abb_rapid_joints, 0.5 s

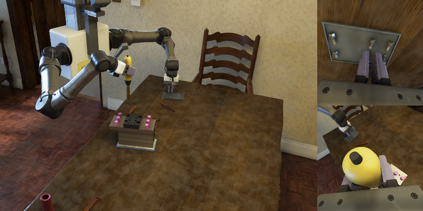R joints 69 39 -35 104 -75 75 -19, 526 -129 405, 16 87 -47, 98 -18 0, 35. L joints 69 76 -88 120 -104 77 -11, 394 392 53, -1 1 -100, -83 -56 1, 10. Torso joints 493. Base. Camera 1512 -1136 1046, -54 67 -51, 77 64 4
T_ROB_R: MoveAbsJ [69.1,38.7,-34.8,104.1,-75.3,75.5,-19.4], vmax, fine, tool0;
T_ROB_R: g_MoveTo 35.2;
T_ROB_L: MoveAbsJ [69.2,76.2,-88.3,119.6,-103.7,77.3,-11.2], vmax, fine, tool0;
T_ROB_L: g_MoveTo 9.6;
Set_torso [493.2];
Set_base [0.0,0.0,0.0];

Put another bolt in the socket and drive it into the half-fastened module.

T_ROB_R: MoveAbsJ [69.1,38.7,-34.8,104.1,-75.2,75.5,-19.4], vmax, fine, tool0;
T_ROB_R: g_MoveTo 19.6;
T_ROB_L: MoveAbsJ [68.4,75.0,-92.4,117.7,-106.6,72.8,-9.9], vmax, fine, tool0;
T_ROB_L: g_MoveTo 9.8;
Set_torso [494.2];
